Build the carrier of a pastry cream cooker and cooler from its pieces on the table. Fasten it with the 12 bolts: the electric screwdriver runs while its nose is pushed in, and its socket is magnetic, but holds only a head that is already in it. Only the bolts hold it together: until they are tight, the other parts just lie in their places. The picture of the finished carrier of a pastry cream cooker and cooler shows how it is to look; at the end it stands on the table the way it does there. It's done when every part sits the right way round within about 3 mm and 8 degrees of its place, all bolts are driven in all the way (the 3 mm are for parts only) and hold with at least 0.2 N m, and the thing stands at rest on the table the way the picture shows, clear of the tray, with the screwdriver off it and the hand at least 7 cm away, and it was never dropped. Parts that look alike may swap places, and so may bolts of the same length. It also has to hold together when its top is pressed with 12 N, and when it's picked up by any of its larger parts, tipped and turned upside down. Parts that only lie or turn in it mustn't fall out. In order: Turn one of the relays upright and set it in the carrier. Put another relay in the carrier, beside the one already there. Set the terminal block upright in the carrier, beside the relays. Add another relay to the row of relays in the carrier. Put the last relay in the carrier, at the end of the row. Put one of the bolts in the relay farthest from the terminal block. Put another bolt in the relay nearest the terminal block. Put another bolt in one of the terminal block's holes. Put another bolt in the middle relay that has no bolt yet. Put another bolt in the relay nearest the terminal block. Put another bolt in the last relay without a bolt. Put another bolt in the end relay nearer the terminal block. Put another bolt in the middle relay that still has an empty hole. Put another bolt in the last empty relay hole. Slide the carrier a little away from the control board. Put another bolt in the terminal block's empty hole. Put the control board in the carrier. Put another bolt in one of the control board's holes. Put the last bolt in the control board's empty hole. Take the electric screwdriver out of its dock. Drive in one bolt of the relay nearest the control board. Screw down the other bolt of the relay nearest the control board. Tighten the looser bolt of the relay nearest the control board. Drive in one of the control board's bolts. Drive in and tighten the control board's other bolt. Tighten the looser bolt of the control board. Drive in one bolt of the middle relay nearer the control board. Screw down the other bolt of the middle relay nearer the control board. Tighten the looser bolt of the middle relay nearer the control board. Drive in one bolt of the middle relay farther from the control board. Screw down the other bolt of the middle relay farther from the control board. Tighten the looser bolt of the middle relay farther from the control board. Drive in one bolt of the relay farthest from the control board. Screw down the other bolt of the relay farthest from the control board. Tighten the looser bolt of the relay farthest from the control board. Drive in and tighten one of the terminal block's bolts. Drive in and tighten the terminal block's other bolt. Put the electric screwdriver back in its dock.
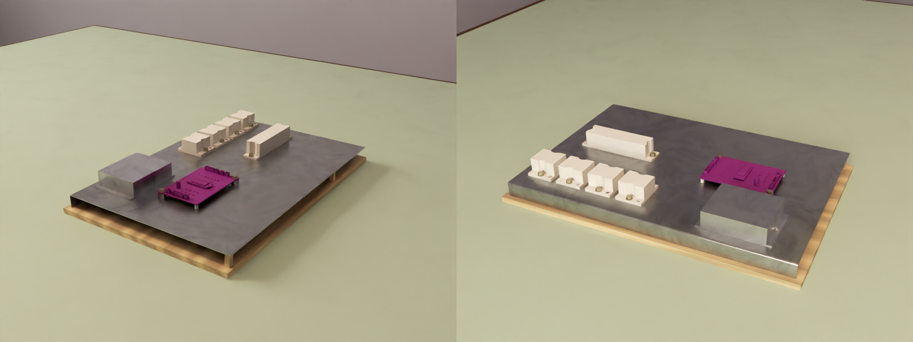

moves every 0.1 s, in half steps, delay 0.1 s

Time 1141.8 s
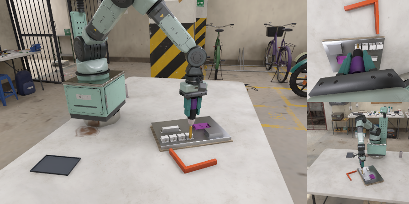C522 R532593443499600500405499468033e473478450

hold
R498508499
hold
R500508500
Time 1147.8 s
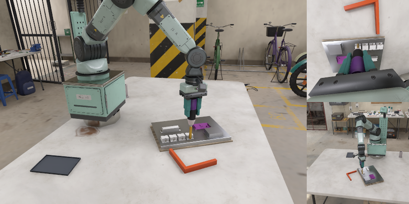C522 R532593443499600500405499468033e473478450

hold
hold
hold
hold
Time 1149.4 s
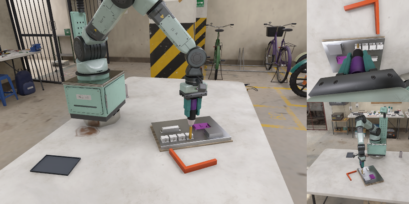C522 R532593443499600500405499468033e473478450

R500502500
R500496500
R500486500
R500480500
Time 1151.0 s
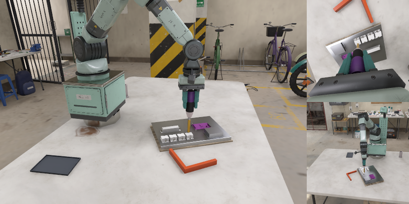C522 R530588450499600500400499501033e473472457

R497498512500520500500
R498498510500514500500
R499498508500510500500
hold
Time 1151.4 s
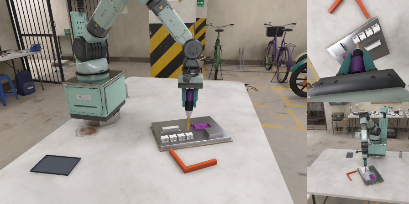C522 R530587452499600500401499514033e474471460

R499498502500502500500
hold
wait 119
R500502496
R498504488
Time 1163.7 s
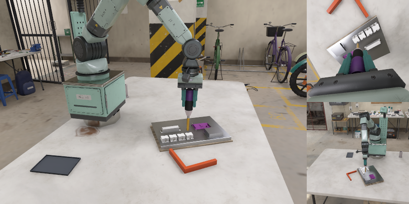C522 R530587453499600500401499516033e474470460

R498506488
R500506496
R500506500
R500504500
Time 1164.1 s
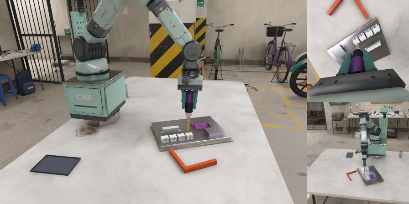C522 R530589451499600500401500516033e474471459

R500502500
R501502498
R501504498
R501504498
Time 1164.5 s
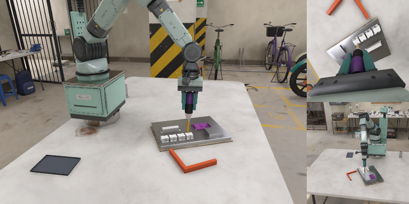C522 R530590451499600500401499516033e475472459

R500504500
R500506500
R500506500
R500504500
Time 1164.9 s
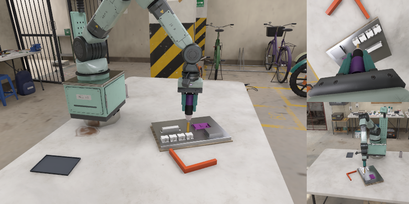C522 R530592451499600500401499516033e475473459

R500504500
R500504500
R500506500
R500508500
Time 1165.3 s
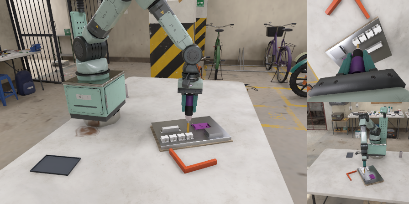C522 R530592451499600500401499516033e476473458

hold
R500506500
R500508500
hold
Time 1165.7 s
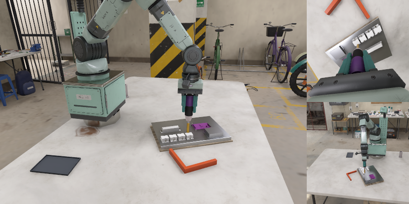C522 R530593451499600500401499516033e476474458

hold
R500508500
hold
R500508500
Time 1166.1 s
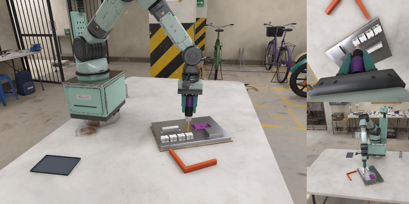C522 R530593451499600500401499515033e476474458

hold
R500508500
hold
R500508500
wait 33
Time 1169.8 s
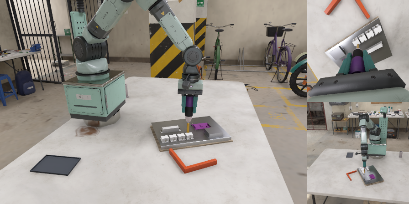C522 R530593451499600500401499516033e476474458

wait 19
R500506500
R500500500
R500490500
R500482500
R500478500
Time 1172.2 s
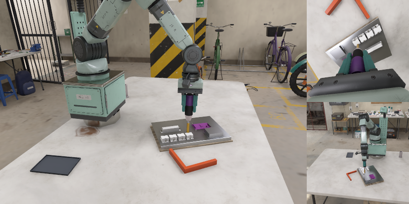C522 R530592451499600500401499516033e476473458

R500474500
R506480502
R512488507
R525496514
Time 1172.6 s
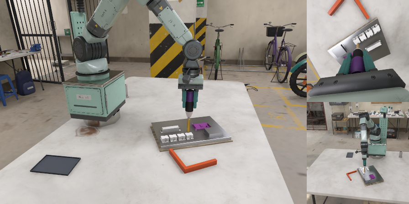C522 R531588451499600500401500516033e474471459

R539498520
R555498530
R569498538
R576500541
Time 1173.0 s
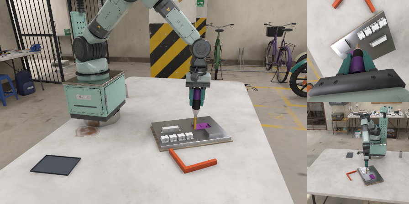C522 R540587456499600500401499516033e478474462

R574500540
R562498533
R549498528
R536498518
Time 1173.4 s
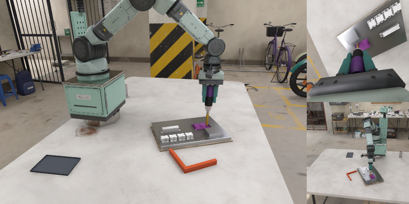C522 R555588464499600500401499516033e488481466

R523498511
hold
R504498501
hold
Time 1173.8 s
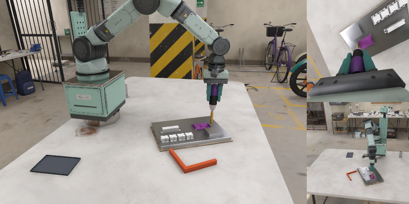C522 R559588466499600500401500516033e491484468

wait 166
R497502497500502500500
R494506493500504500500
R494506493500504500500
R499506497500504500500
